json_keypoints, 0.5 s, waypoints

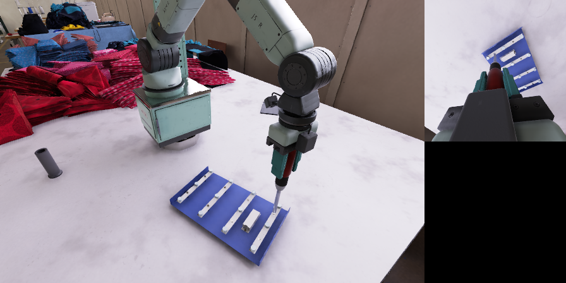R 558 27 214, 0 0 -100, -5 -100 0, 35. Camera 772 -308 553, -69 44 -58, 56 83 -3
{"arm": {"points": [557.5, 27.2, 333.5, 559.1, 54.2, 213.5, 556.2, -0.3, 213.6]}}

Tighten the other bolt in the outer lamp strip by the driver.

{"arm": {"points": [557.1, 29.1, 323.5, 558.4, 51.2, 203.5, 556.0, 6.7, 203.5]}}
